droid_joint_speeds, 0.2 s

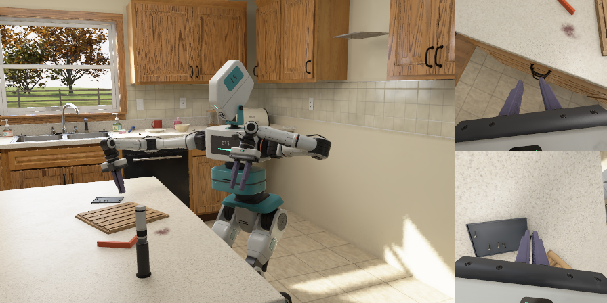R joints 74 66 -64 73 92 -105 -20, 451 -463 49, -14 19 -97, -45 87 23, 6. L joints 106 69 -81 132 -92 93 62, 419 268 171, 42 0 -91, 0 -100 0, 40. Torso joints 223. Base. Camera 1758 1255 594, -78 -60 -16, -61 79 -1

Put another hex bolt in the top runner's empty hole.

[-0.03, -0.37, 0.12, -0.36, 0.45, -0.21, 1.40, 1.00, 0.00, 0.00, 0.00, 0.00, 0.00, 0.00, 0.00, 0.69, 0.000, 0.000, 0.000, 0.00]
